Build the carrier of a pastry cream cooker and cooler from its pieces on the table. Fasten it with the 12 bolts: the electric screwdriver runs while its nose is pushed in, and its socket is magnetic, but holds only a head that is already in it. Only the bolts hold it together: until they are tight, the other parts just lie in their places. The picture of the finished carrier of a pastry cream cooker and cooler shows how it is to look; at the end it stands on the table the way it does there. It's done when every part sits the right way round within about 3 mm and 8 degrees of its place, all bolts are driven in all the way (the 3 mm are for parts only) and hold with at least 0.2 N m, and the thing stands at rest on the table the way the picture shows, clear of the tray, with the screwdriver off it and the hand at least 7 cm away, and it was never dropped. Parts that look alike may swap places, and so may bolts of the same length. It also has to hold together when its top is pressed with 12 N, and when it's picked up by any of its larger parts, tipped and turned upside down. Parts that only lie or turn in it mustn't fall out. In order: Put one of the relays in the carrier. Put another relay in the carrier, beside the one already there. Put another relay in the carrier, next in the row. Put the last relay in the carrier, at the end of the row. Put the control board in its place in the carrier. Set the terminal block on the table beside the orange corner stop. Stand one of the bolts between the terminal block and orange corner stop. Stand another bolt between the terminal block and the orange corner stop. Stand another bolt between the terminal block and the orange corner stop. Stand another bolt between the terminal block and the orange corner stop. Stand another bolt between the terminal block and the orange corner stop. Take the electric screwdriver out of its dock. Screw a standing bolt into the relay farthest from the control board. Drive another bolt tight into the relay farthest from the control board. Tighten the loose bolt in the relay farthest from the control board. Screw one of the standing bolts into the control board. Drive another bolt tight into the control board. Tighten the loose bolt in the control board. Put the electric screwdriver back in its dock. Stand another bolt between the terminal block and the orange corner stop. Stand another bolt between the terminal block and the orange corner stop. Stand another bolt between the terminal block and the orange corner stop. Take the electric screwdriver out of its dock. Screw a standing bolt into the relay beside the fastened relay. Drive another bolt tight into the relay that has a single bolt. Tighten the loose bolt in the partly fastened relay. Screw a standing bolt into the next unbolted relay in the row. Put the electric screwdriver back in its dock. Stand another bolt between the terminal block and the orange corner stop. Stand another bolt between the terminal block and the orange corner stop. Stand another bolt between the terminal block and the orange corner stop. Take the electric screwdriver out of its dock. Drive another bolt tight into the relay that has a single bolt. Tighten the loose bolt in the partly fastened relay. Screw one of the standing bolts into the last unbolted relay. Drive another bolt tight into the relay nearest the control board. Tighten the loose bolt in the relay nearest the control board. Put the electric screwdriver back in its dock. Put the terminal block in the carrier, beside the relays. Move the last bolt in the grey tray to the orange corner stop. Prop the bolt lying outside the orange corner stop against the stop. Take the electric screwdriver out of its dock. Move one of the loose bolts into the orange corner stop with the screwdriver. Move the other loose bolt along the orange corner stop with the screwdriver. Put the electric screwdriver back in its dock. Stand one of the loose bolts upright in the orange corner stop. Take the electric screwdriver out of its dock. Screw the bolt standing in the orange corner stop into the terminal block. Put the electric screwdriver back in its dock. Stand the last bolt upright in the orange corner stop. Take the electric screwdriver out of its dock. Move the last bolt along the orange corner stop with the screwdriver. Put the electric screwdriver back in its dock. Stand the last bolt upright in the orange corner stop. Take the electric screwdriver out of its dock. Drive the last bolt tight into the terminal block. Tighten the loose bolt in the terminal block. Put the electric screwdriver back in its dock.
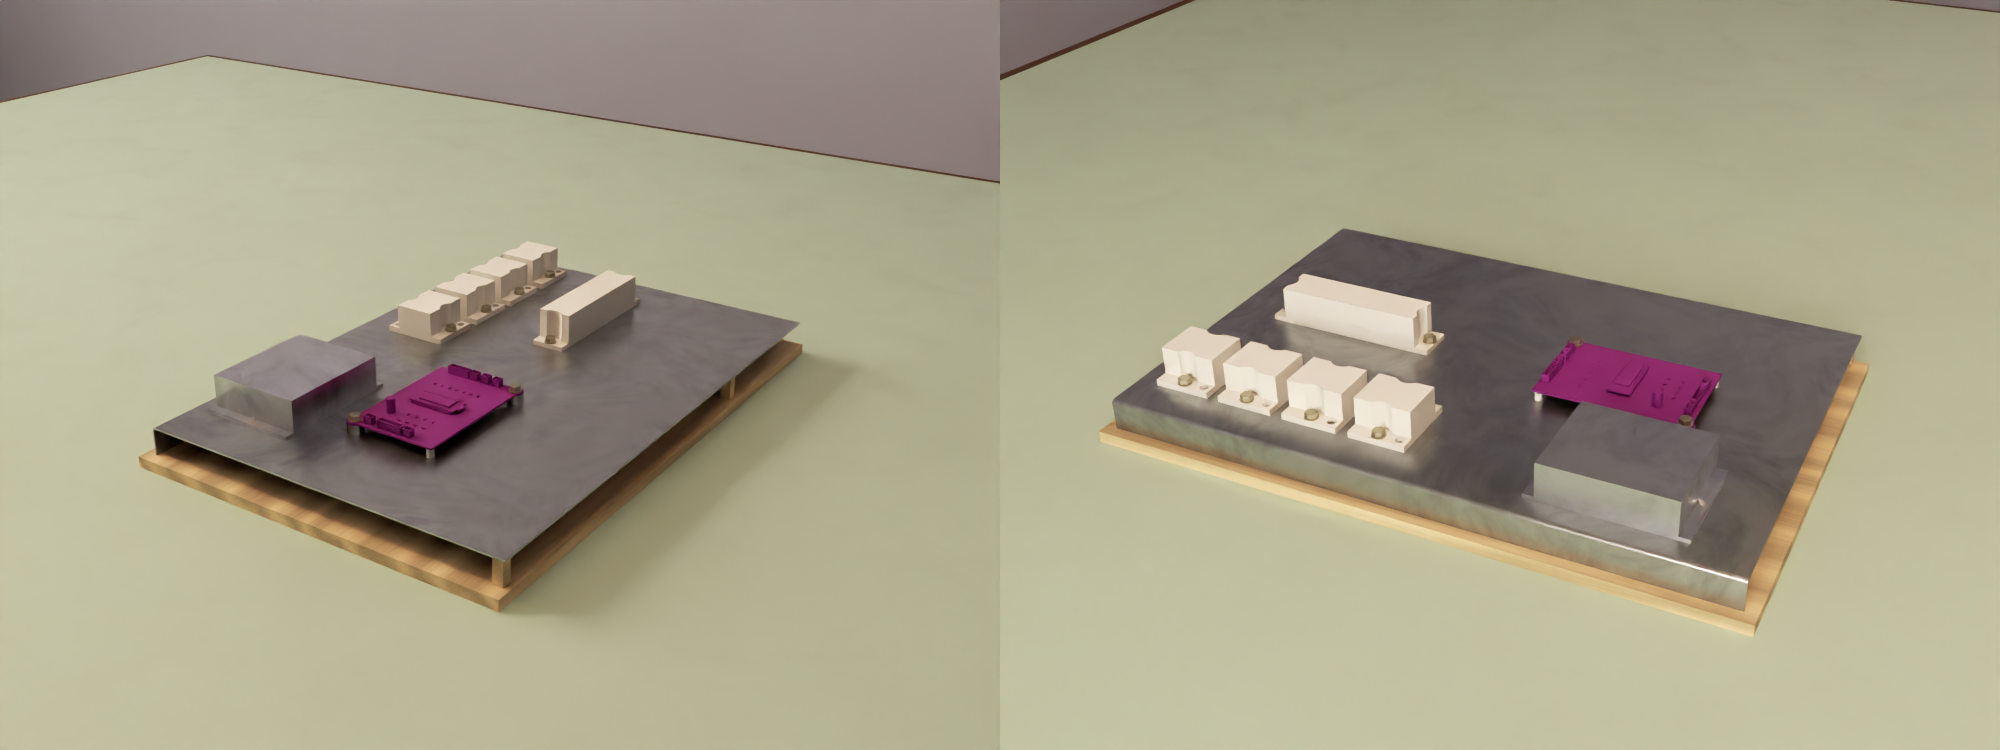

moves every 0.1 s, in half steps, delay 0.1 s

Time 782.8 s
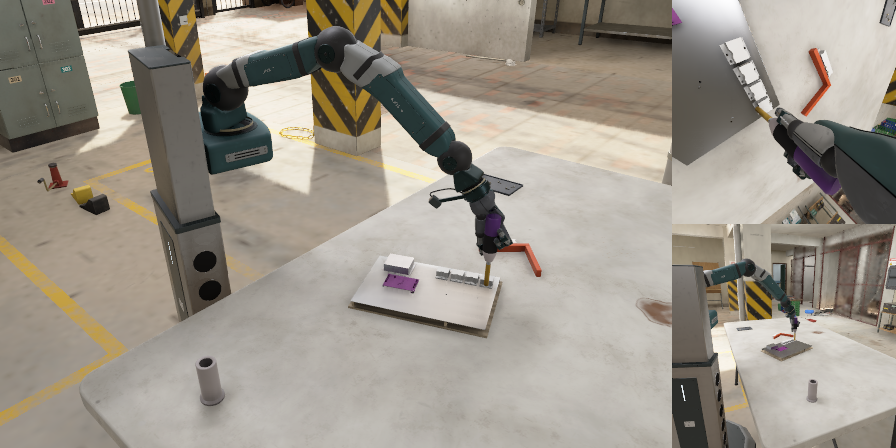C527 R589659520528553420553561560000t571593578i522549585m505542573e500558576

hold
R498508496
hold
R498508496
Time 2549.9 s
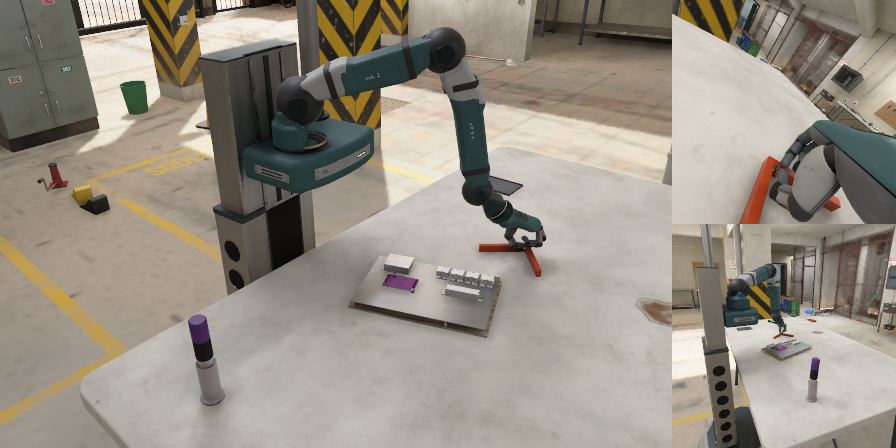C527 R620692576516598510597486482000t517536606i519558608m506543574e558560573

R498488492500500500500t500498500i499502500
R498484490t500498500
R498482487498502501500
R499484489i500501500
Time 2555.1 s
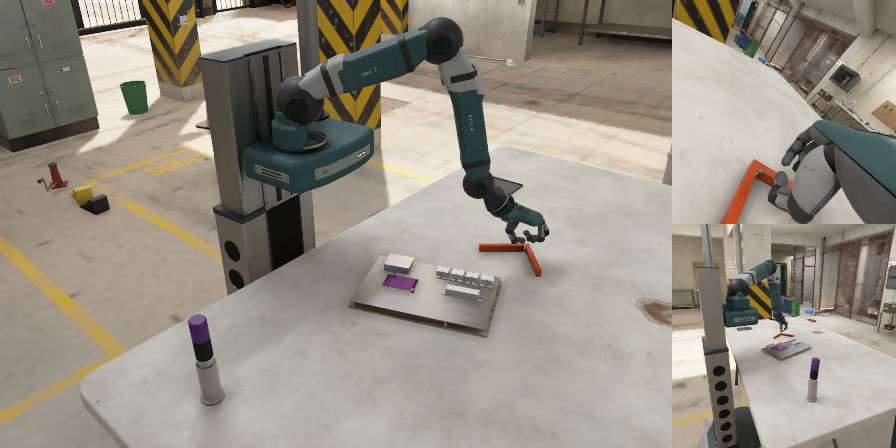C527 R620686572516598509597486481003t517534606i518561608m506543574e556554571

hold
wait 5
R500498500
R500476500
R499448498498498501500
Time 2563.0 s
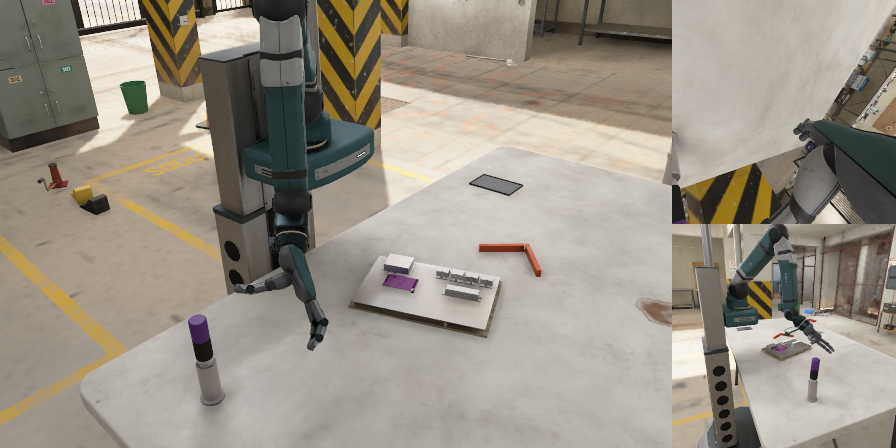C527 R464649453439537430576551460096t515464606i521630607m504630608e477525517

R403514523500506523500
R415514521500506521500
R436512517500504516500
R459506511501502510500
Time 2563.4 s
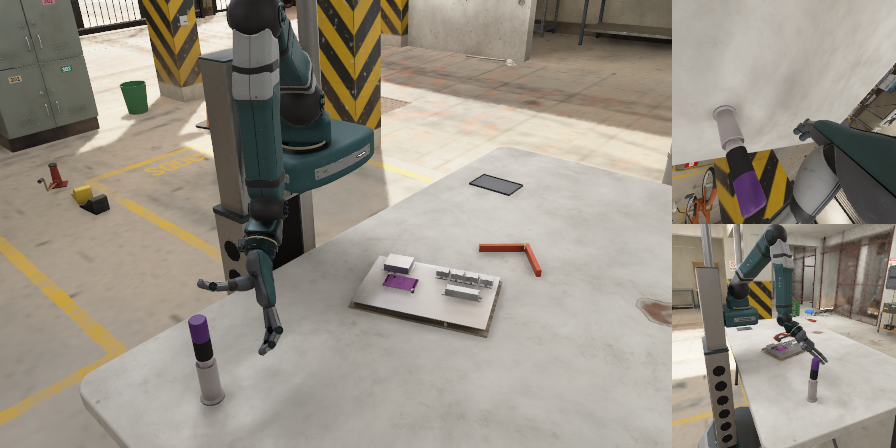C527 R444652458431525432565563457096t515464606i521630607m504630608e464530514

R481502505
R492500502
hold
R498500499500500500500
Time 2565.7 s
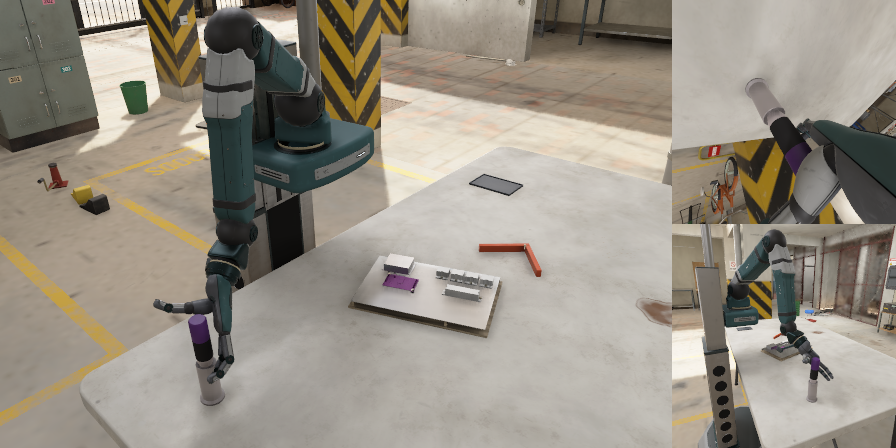C527 R425657448424524440559564451096t515464606i521630607m504630608e455537510

R487504491500502500500
hold
hold
R500500500
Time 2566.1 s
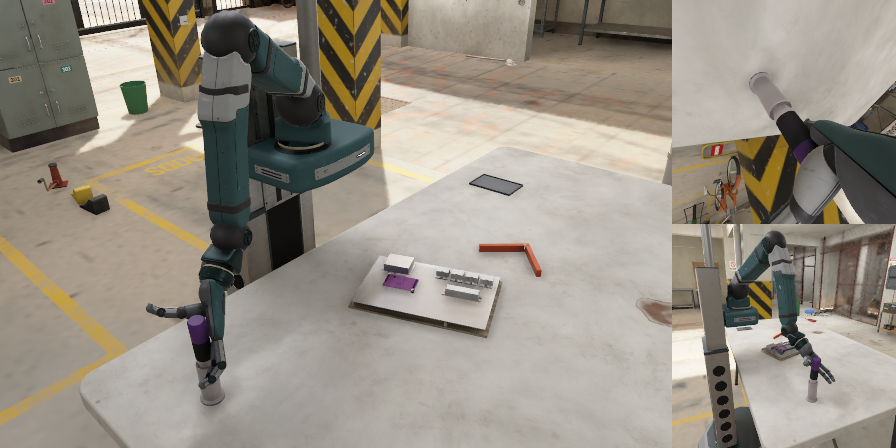C527 R423658446423524441558564450096t515464606i521630607m504630608e454538510

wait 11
Rt502501501i500499501
Rt523517510i500488505m500495502
Rt553549510i501469506m500480505
Rt563584494i502458499m501466505
Rt538605471i502464494m501465502
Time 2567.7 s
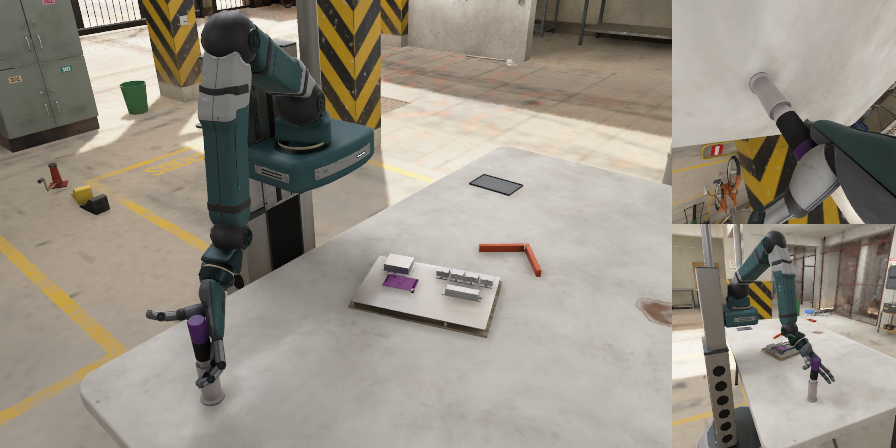C527 R423658446423524441558564450096t551490618i522609613m504618612e454538510

Rt506587464m501478500
Rt485554475i500492496m500485498
Rt485523489
Rt486518491
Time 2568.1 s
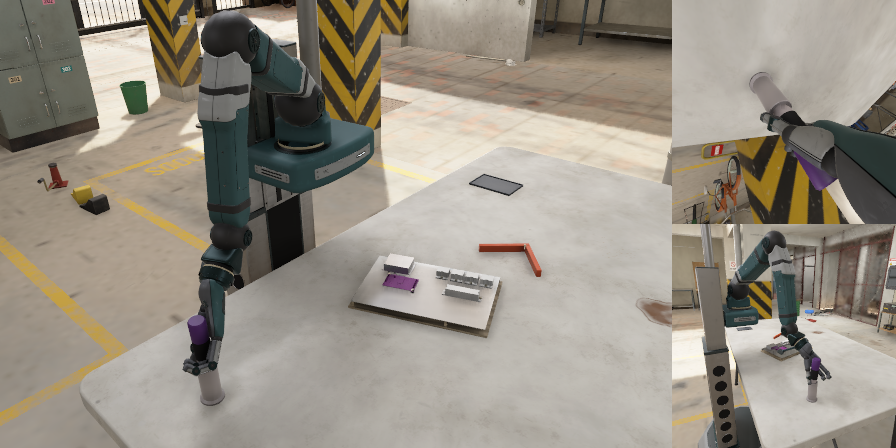C527 R422658446423524441558565450000t580578587i523581605m505587612e454538510

Rt483518493
Rt480519493
Rt477519493
R502504501502504493500t476520493
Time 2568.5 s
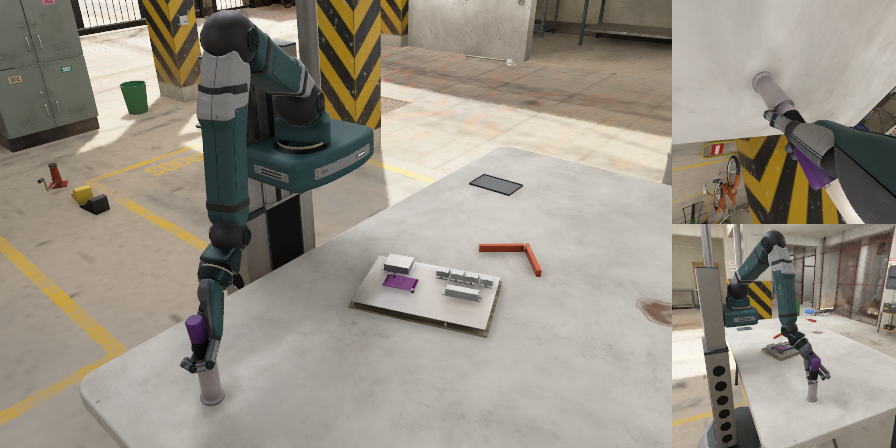C527 R422657446423523440558566452000t579581585i523580605m505584611e454538510

R502504501509506489500t474521492
R501506502513506488500t473522490
R501506504517506487500t472522489
R505506503517508485500t470522489
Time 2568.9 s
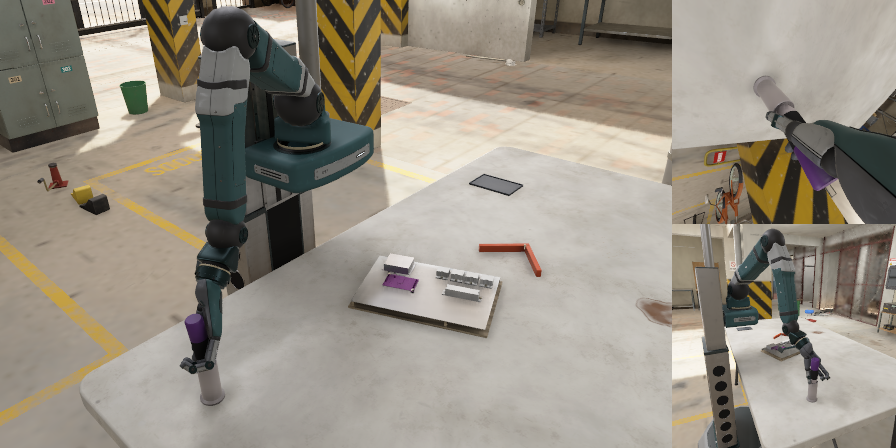C527 R421658446424531443560568457000t575584585i522581605m505584611e454535512

R507504504517508485500t470520489
R509502502513506488500t468520488i501499500
R510500499t471518488
R514500496502504493500t487510495m500486492
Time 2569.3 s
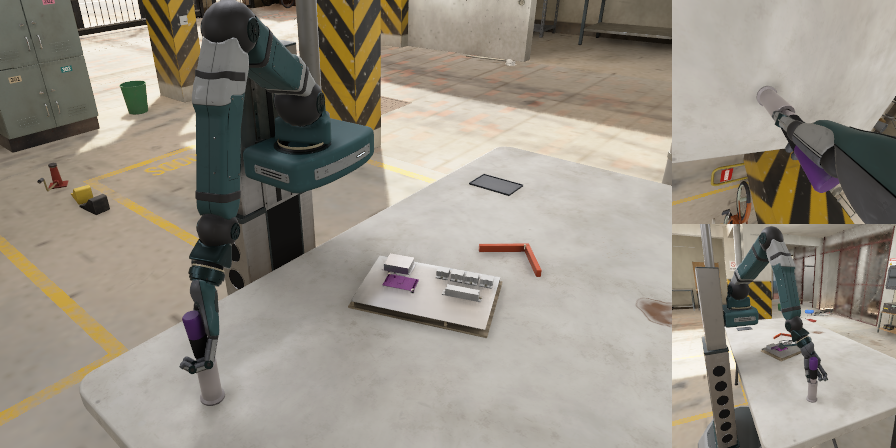C527 R420660448424541449562569463000t570590583i522581605m505584611e454534513

R515502496502506491500t492506497
R517504495502506491500t494505498m500486492
R517504495504504493500i501500500m500488490
R517504495504502493500m500490490
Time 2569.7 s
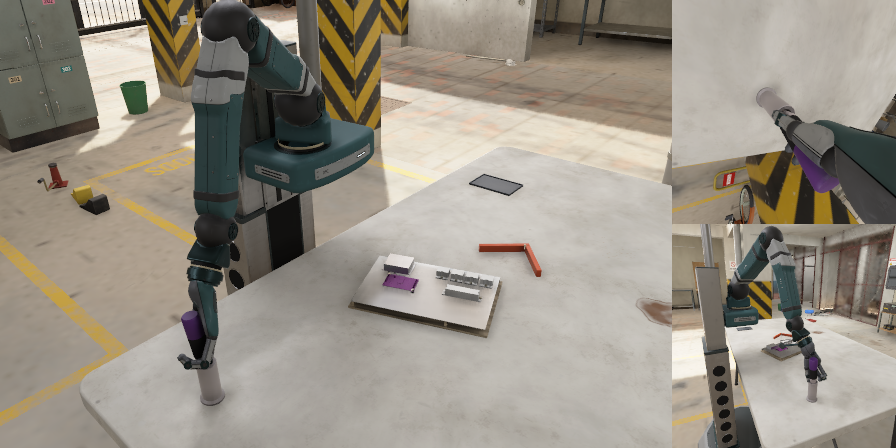C527 R421660448425544451563568463000t572589582i523580605m505569603e454534513

R515506496504504493500m500491489
R509506495m500493489
R505506495503504495500m500493489
R503506495m500493488
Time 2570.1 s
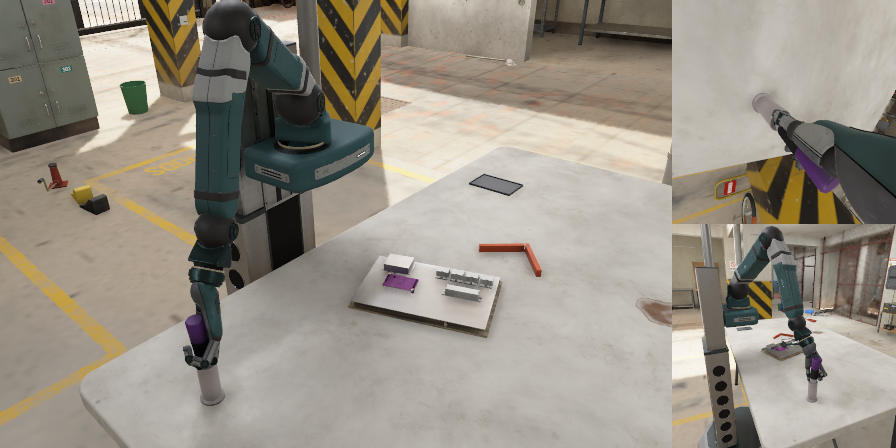C527 R422661448426548454565567465000t572590581i523581605m505559591e455534513

R501504496499504498500m500493488
R499504498499504498500m500494488
R499502498i499494495m501500500
Ri499492495m500500499
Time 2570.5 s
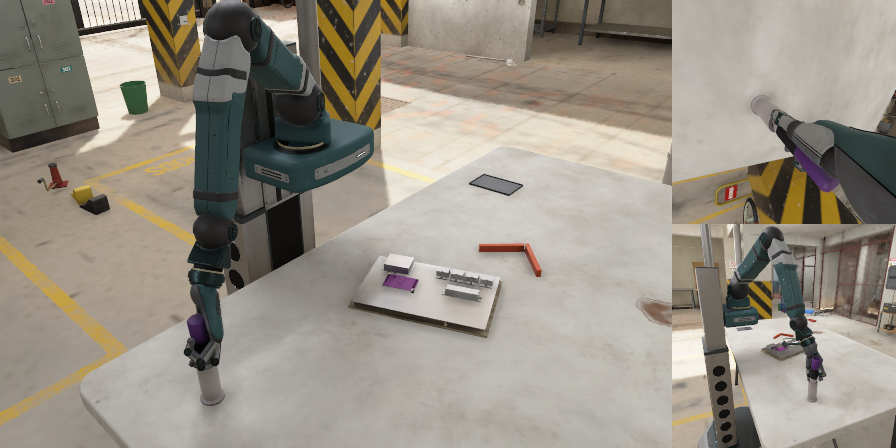C527 R423662447426551456566567467000t573589582i523580605m505550577e455534512

Ri499492495m500500498
Ri500493496
Ri500492495m500499496
Ri500493495m500499496
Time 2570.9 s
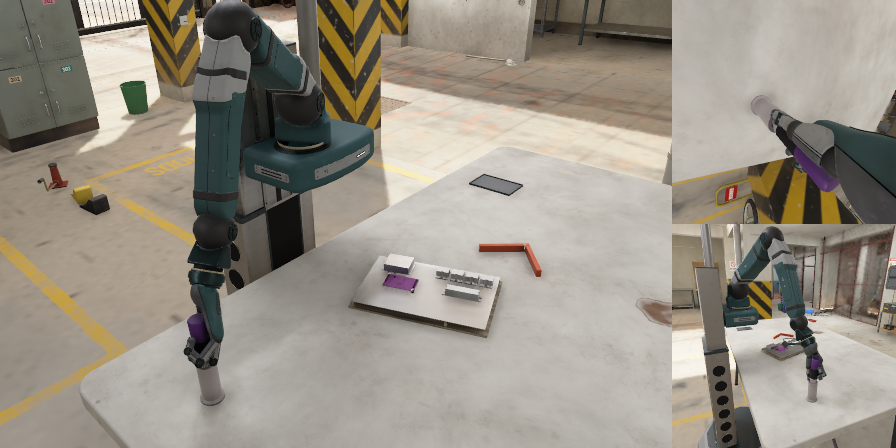C527 R423662447426551455566567467000t573589582i522572599m505550578e455534512

Ri500494496m500499495
Ri500495496
Ri500496496m500499495
Ri500496496
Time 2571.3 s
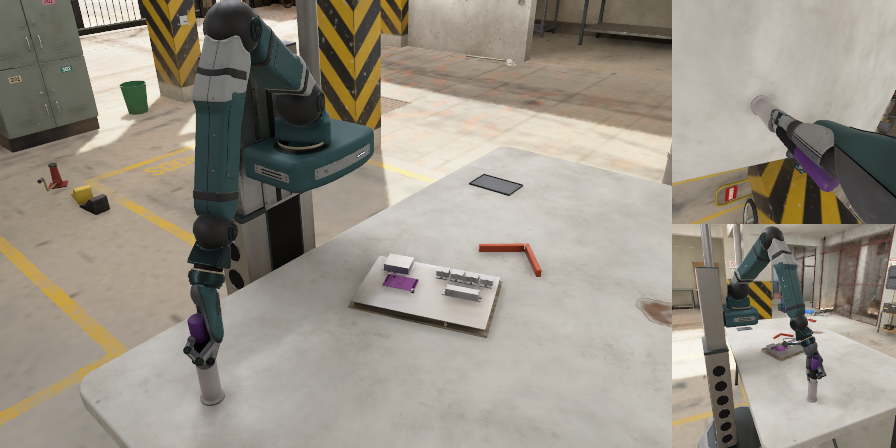C527 R423662447426551455566567467000t573589582i523563593m505549576e455534512

Ri500496496m500499495
R500498500i500496496
R501492502i500496496m500499495
R499486502i500496496
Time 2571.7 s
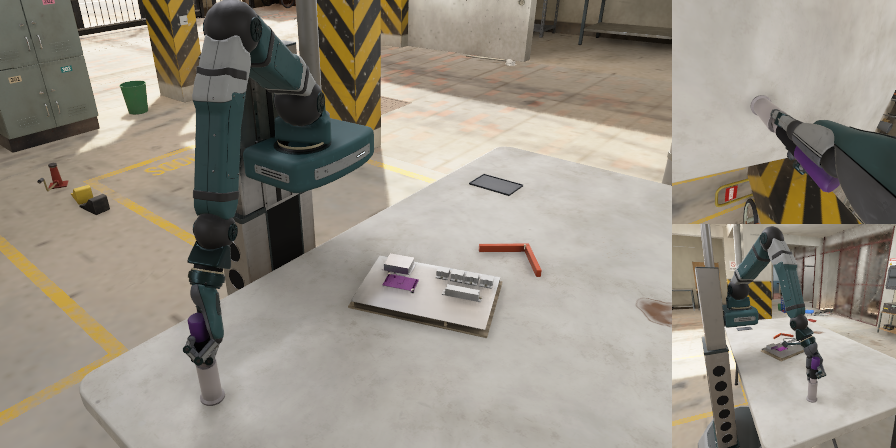C527 R423662447426551455566567466000t573589581i522561590m505548576e455533513

R499480502i500496496m500499495
R499474502
R501468502m500499495
R502462501i500497496
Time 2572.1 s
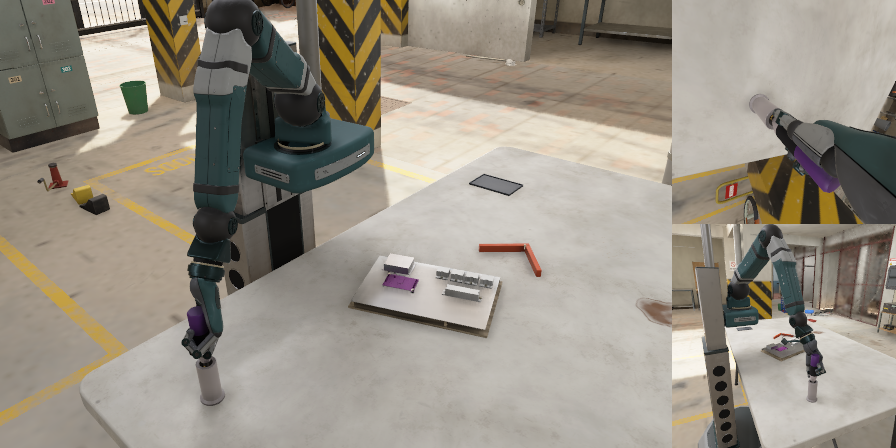C527 R423658448426550455566567465000t572591580i523559589m505547575e456531515

R500456500m500500494
R500452500m500500494
R502452499
R502452499
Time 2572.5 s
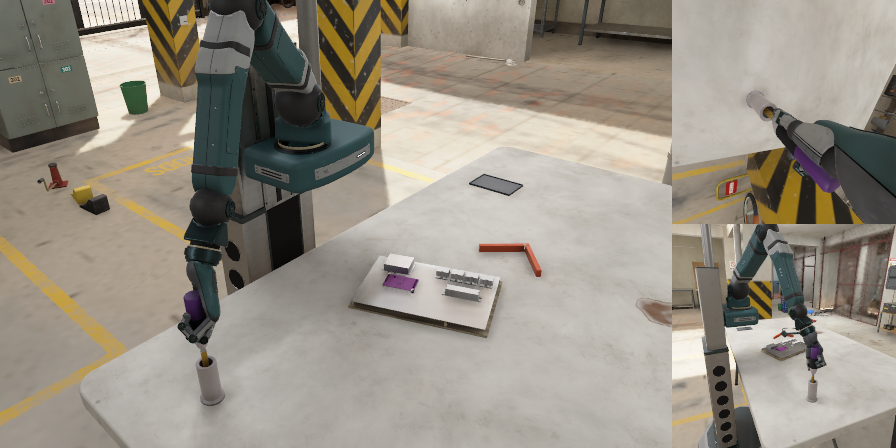C527 R423649448426550456566566465000t572591580i523559589m505547575e458525520

R501450498
R499454498
R500460500
R502472499
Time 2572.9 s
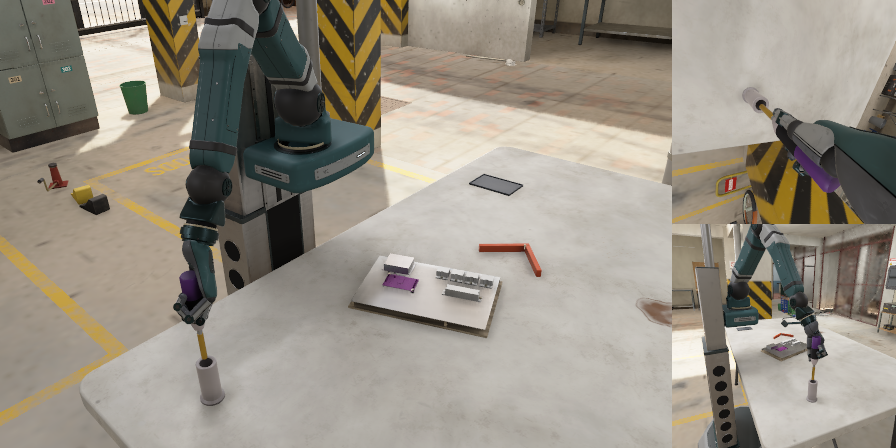C527 R423638448426550456566566465000t572591580i523559589m505546575e460518528

Ri500497496
hold
Rm500500494
hold
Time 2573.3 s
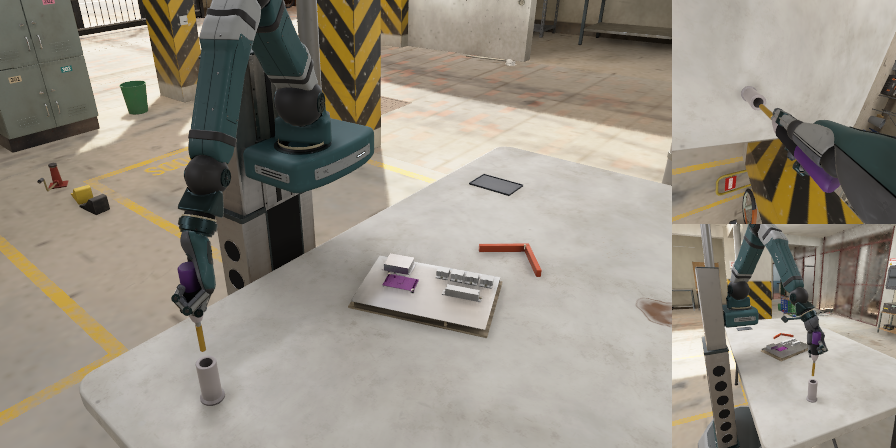C527 R423635448426550456566566465000t572591579i523559589m505546575e461517529

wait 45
E501501
E512502
E535504
E565508
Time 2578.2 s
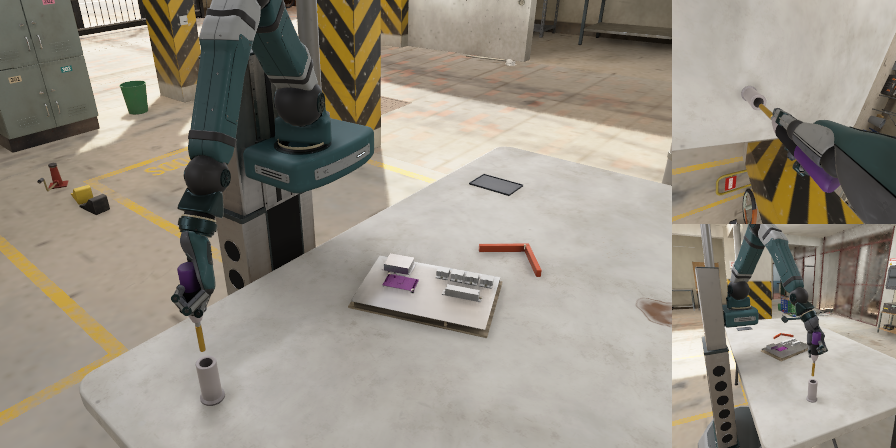C527 R423635448426550456566566465000t573591579i523559589m505546575e461517528

E596511
E623515
E644517
R502498500 E656518
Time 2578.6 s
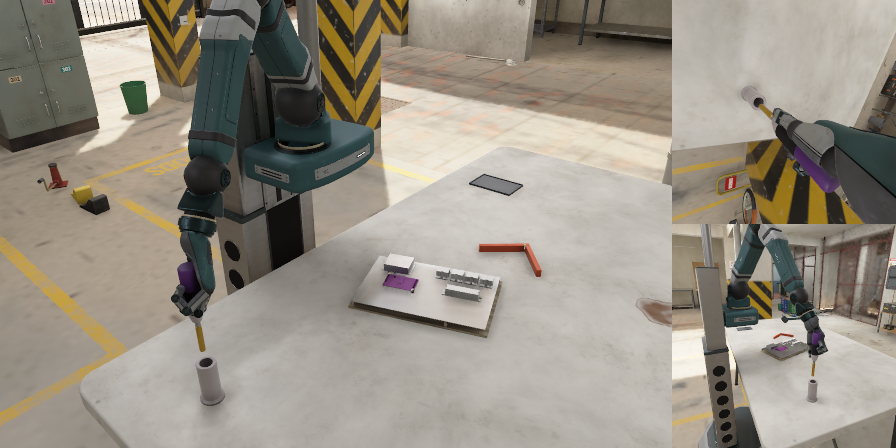C527 R423635448426550456566566465000t573591579i523559589m505546575e461517528

E659518
R502498501501500498500 E654518
E639516
E616514
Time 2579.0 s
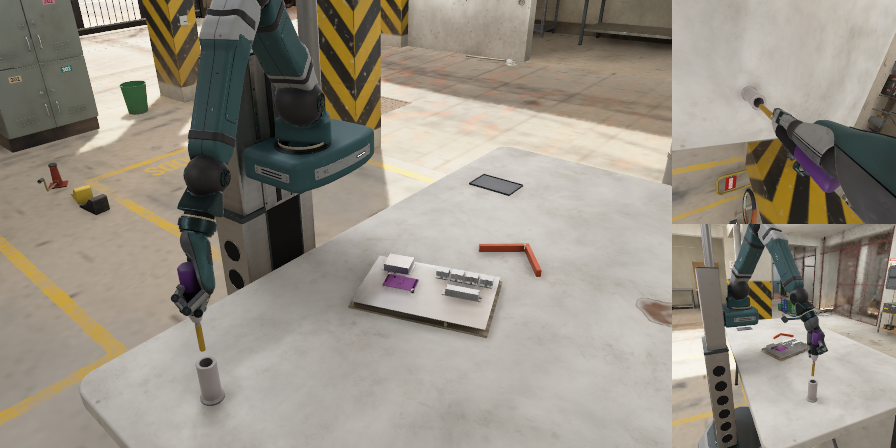C527 R423635448426550456566566465000t573591579i523559589m505546575e461517529

E587510
E554507
hold
hold
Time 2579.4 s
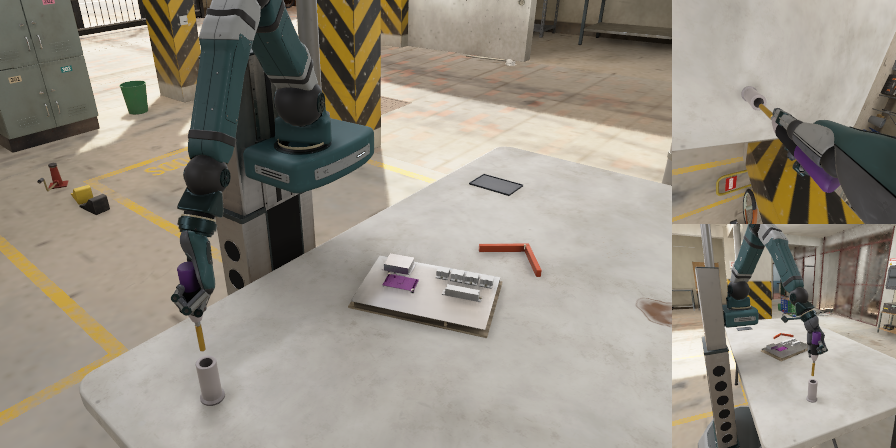C527 R423635448426550456566566465000t573591579i523559589m505546575e461517529

hold
hold
hold
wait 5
R520500497500496500500
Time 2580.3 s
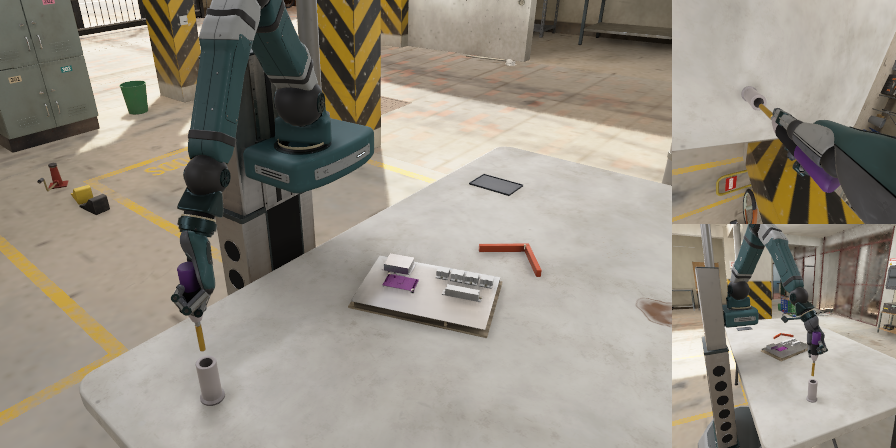C527 R423635448426550456566566465000t573591579i523559589m505546575e461517529

R546502493500490500500
R575504490502486499500
R592504486501482497500
R603502487499478498500
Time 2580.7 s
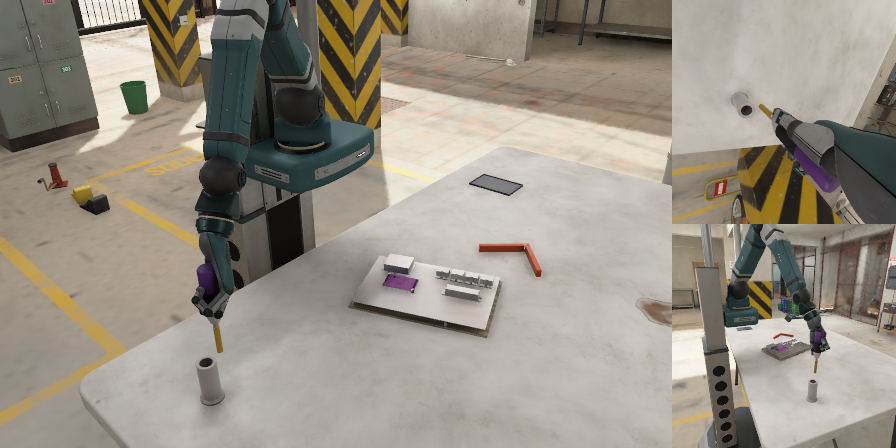C527 R437636445431550449569566472000t573591579i523559589m505546575e466517528

R609502491499478498500
R610504495499478498500
R611508497499476498500
R611510503501476497500
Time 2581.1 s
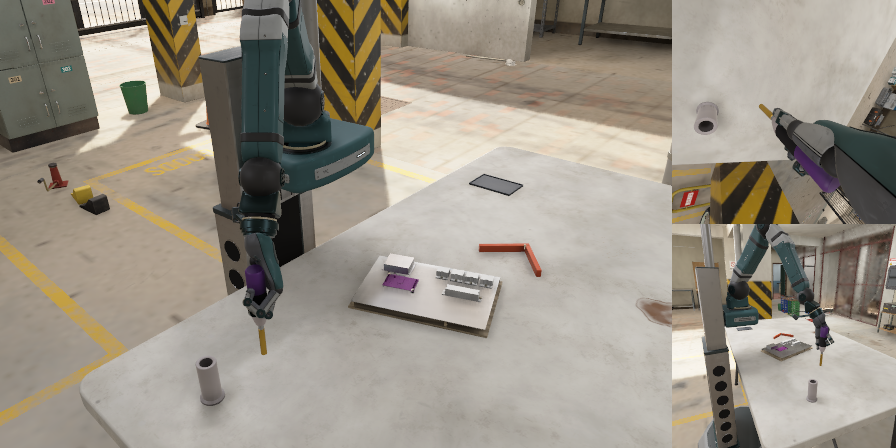C527 R459637444440550437573566483000t573591579i523559589m505546575e474516527

R610508508501478497500
R611506512499476498500
R611506516499476498500
R609506519501476497500
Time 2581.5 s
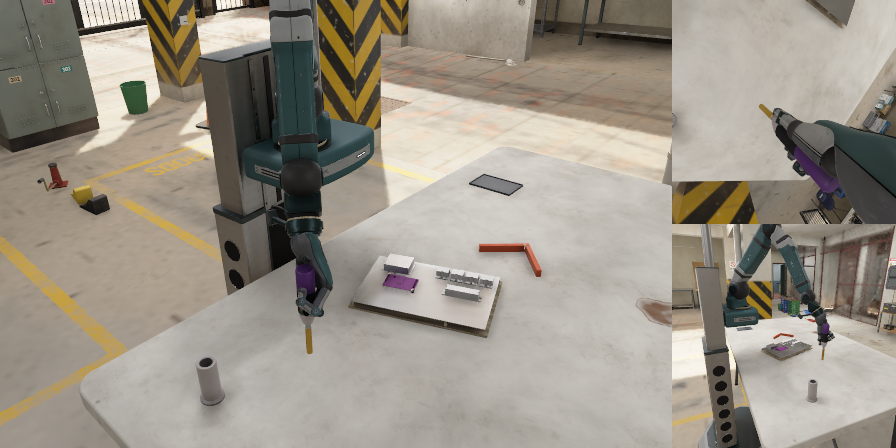C527 R482639446451550428575566495000t573591579i523559589m505546575e482516527

R607504519501476497500
R607504524501476497500
R606504526501476497500
R604506529501476497500
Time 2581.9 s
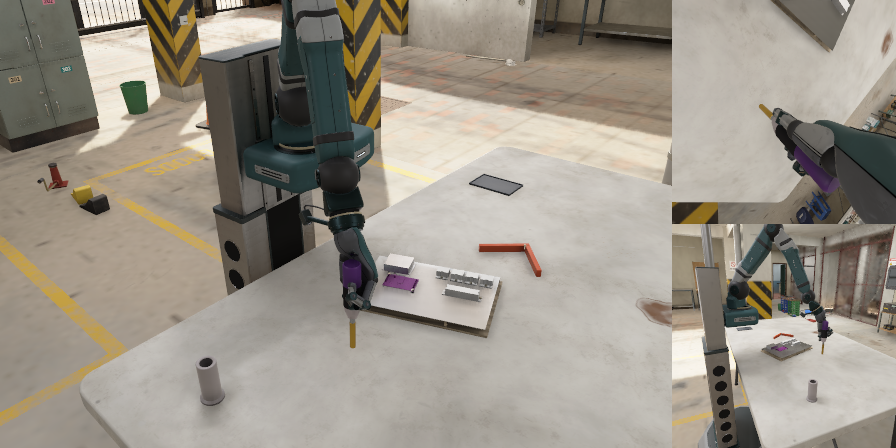C527 R504640450464550421575566508000t573591579i523559589m505546574e491517529

R604510533501476497500m500500494
R603510537501476497500
R602506542501476497500
R601504544502476499500
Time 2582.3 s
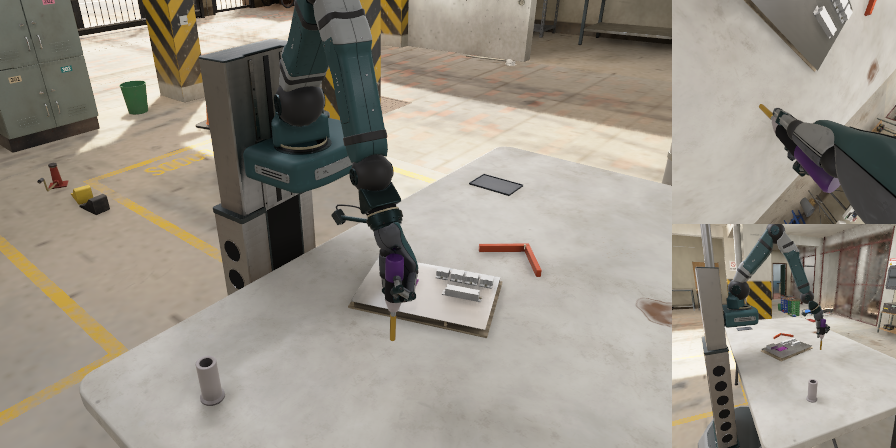C527 R525642456478550416573565520000t573591579i523559589m505546574e499518531

R597502546500476500500
R594504549499476498500
R594506553501476497500
R595506553502476499500
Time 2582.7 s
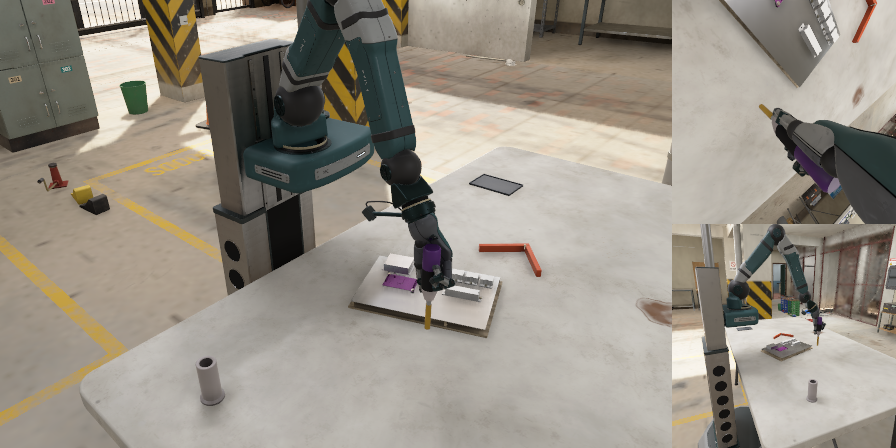C527 R545644466493550413568565532000t573591579i523559589m505546574e507518534

R596506555502476499500
R594506560502476499500
R592504562501476497500i500497496
R591504565501478497500
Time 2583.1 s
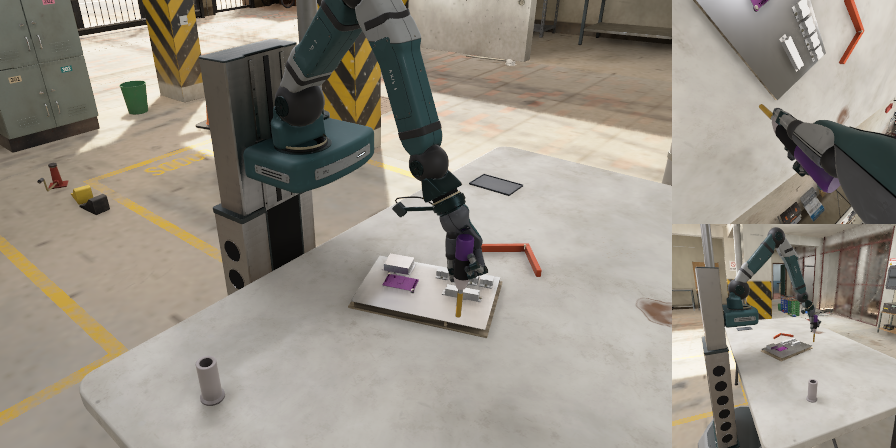C527 R562645476506550413563566542000t573591579i523559589m505546574e514520537

R588504570502478499500
R585504571502476499500m500500494
R581502574502476499500i499497496
R578504577502478499500
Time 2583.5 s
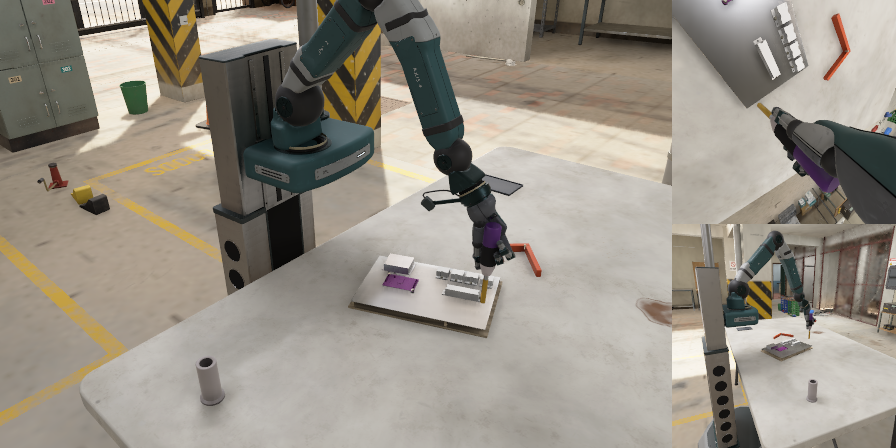C527 R581646489520550416555565552000t575590579i523559588m505546574e521521543

R575506579501478497500
R573506581502478499500i500497496m500500494
R572506584502478499500
R568504585502478499500
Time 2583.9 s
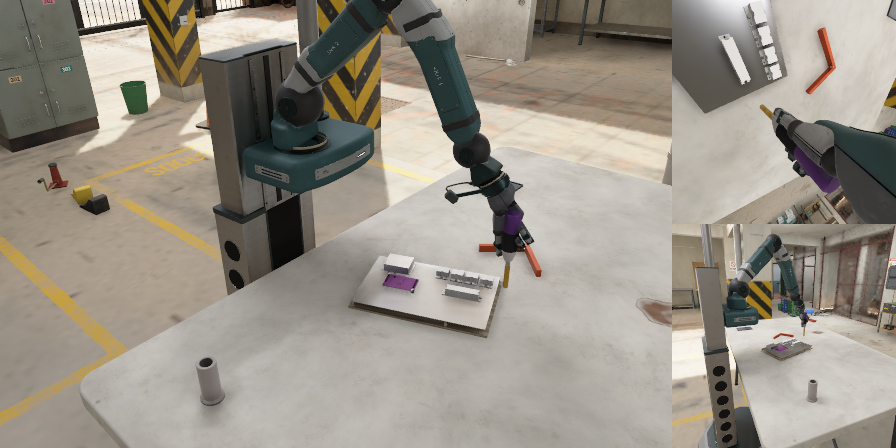C527 R597647505533550420547565560000t573592579i523558588m505545574e528524549

R565504588502478499500
R564504591502480499500
R561506594502480499500i499497496
R557506595502480499500
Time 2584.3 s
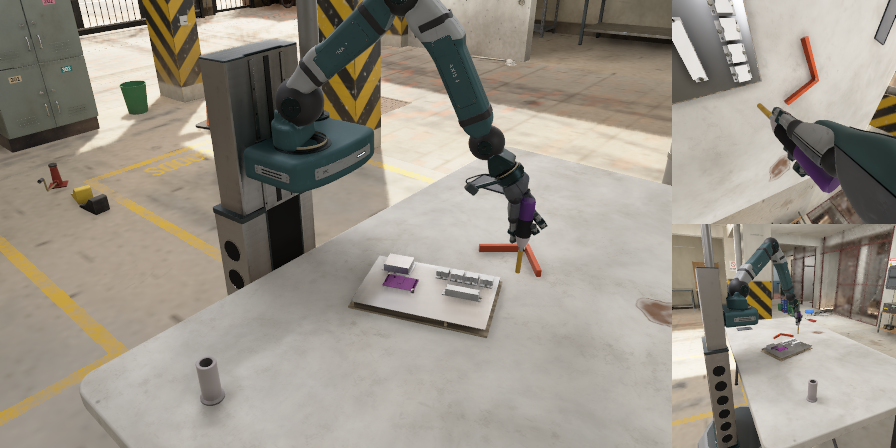C527 R612649526547550427536565567000t574591579i523557588m505545574e536527559

R555504596502480499500
R551506597502480499500i501497496m500500494
R550504599502480499500
R543504599502480499500
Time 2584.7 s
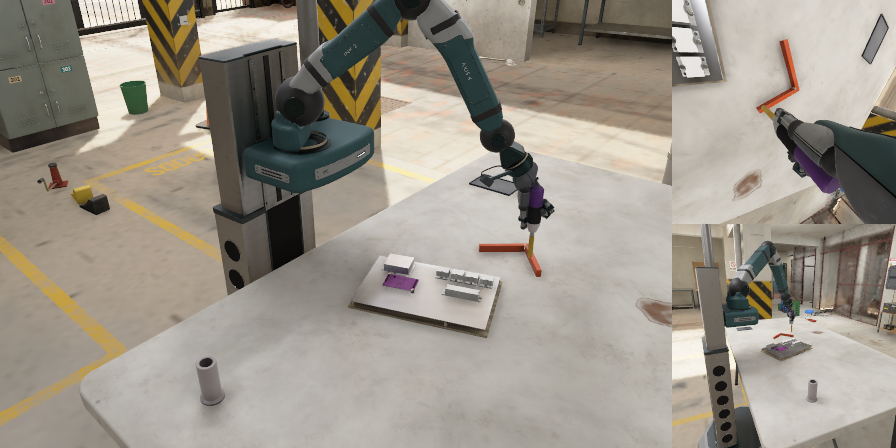C527 R623650543556549433528564571000t570593578i522556587m505545574e540529565

R538506601502480499500i501497496
R534506596502482499500
R530504589502484499500
R521508571503488501500i501497495
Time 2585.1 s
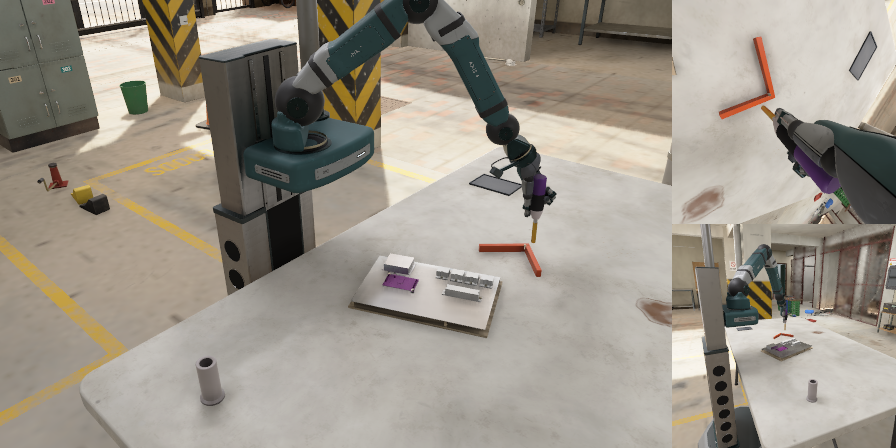C527 R631652563564549442518564574000t570593578i522556587m505544574e544533574

R513516544501492502500
R506514523
hold
R498500507
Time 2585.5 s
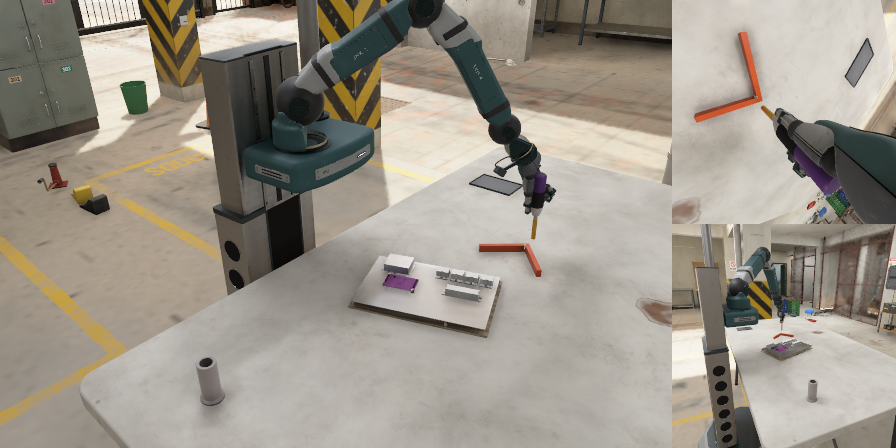C527 R634655571567550445514564575000t570593578i522555587m505544573e546536578

hold
hold
hold
R499498503501500502500
hold
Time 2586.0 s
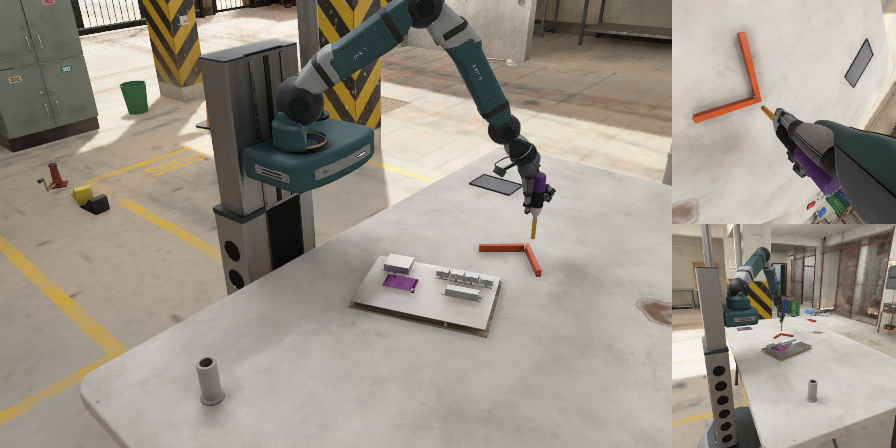C527 R634655571567550445514564575000t570593578i522555587m505544573e546536578

hold
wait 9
R496500499
R491504490500502500500
R485508482501504502500
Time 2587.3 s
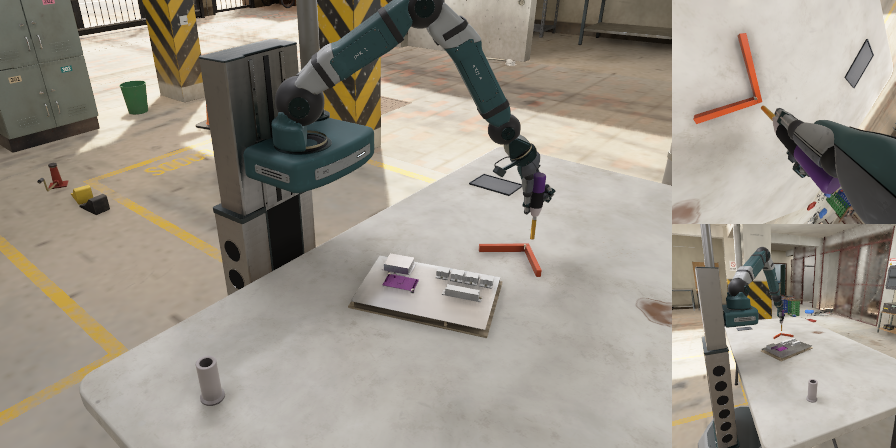C527 R634655570567550445515564575000t570593578i522555587m505544573e546536578

R484512478501504502500
R489514480500504500500
R494512487
R496508493501502502500
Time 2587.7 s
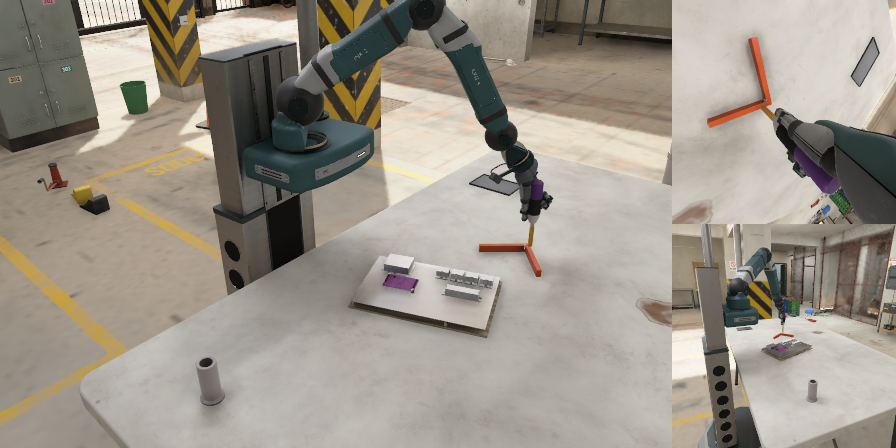C527 R631658566565550443516564575000t570593578i522555587m505544573e547537576

R497504499
R501504502
R501504502
hold
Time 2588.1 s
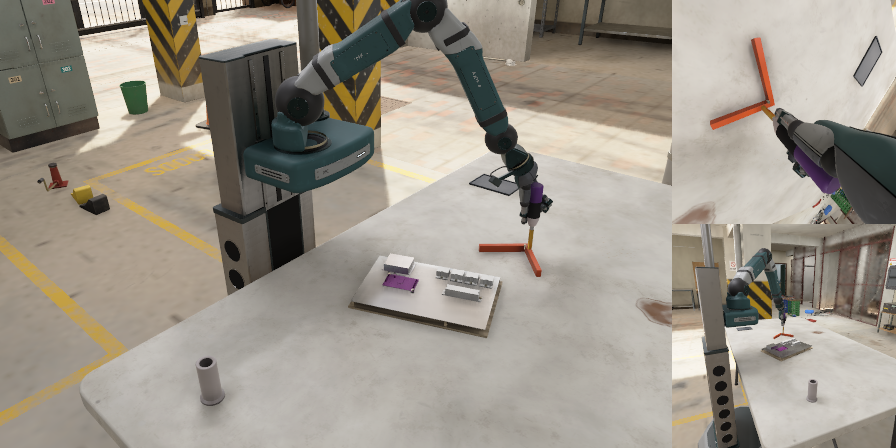C527 R631659565565550443516564575000t570593578i522555587m505544573e548538576

hold
hold
hold
hold
hold
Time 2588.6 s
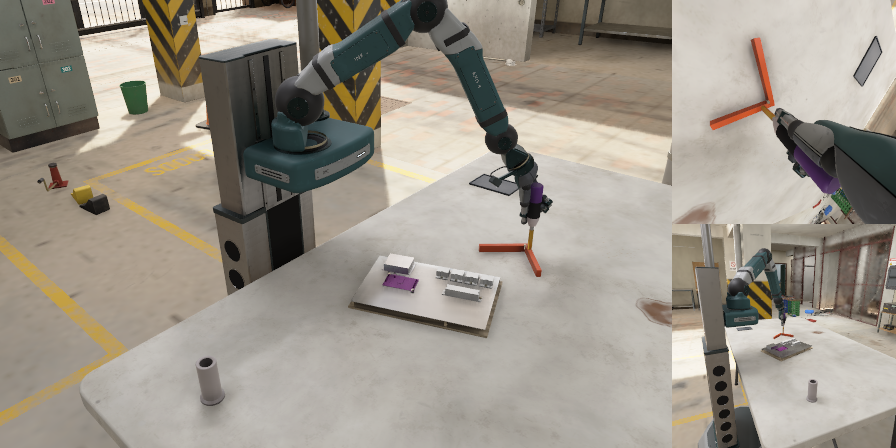C527 R631659565565550443516564575000t570593578i522555587m505544573e548538576

hold
hold
hold
hold
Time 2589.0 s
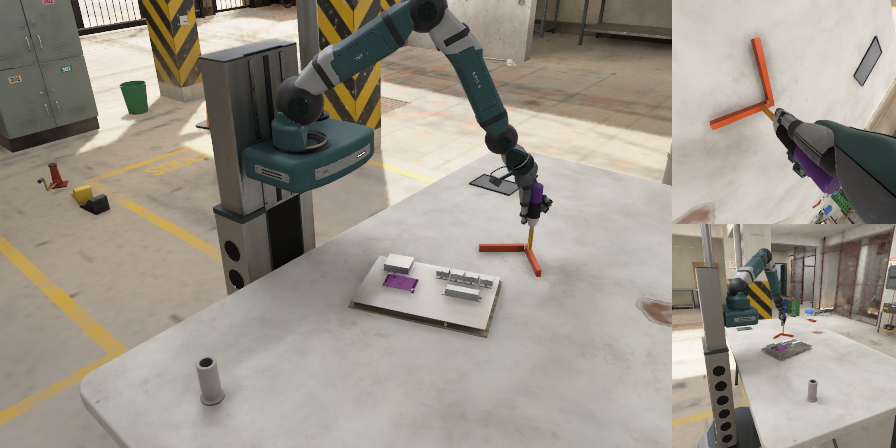C527 R631659565565550443516564575000t570593578i522555587m505544573e548538576

hold
hold
R500498500
R498492501
